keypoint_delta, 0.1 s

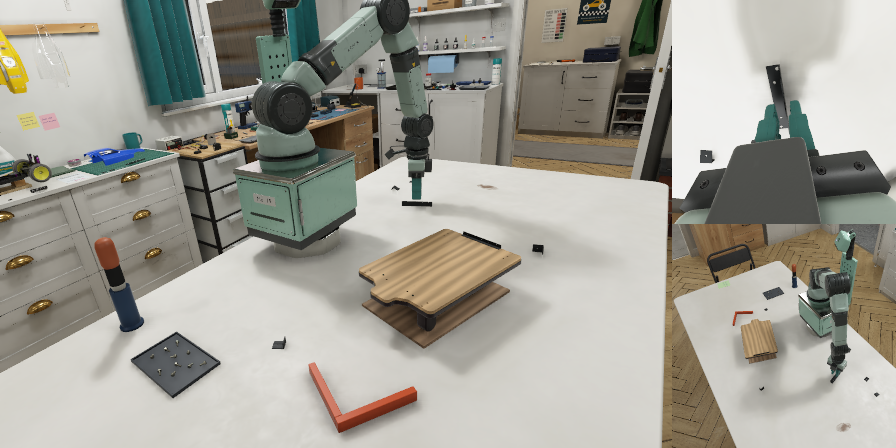R 225 476 1242, 0 100 0, -22 0 -97, 16. Camera 517, -3 41 91, 100 8 0

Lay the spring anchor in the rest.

R499510500502500504498500496
